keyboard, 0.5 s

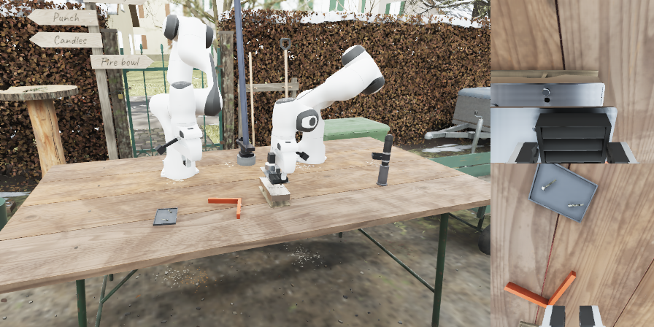R -215 387 1076, 0 100 0, -53 0 85, 12. L 138 449 1129, -3 100 -1, 20 -1 -98, 57. Camera 575, 0 34 94, 100 0 0

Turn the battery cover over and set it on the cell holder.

L> r10 w1
